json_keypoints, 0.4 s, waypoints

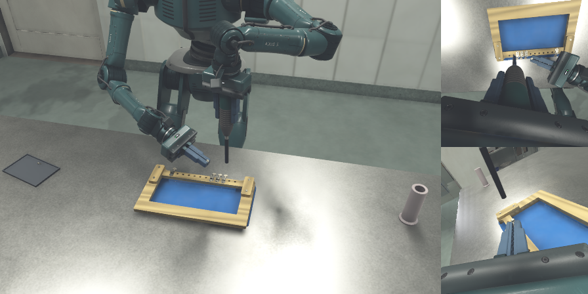R 474 138 78, 33 89 -30, 92 -37 -9, 2. L 494 206 258, -1 1 -100, -28 -96 0, 35. Base. Camera 1361 393 832, -77 -18 -61, -23 97 0
{"right": {"points": [434.6, 30.3, 114.4, 464.4, 141.7, 79.3, 484.5, 133.5, 77.3]}, "left": {"points": [495.5, 205.0, 378.4, 486.4, 179.1, 258.4, 502.2, 232.2, 258.5]}, "base": [0.0, 0.0, 0.000]}

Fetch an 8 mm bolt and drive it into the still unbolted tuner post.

{"right": {"points": [443.5, 74.3, 113.0, 474.5, 186.1, 80.5, 493.3, 179.1, 80.6]}, "left": {"points": [491.0, 194.8, 374.3, 488.2, 184.9, 254.3, 491.3, 205.3, 254.3]}, "base": [0.0, 0.1, 0.000]}
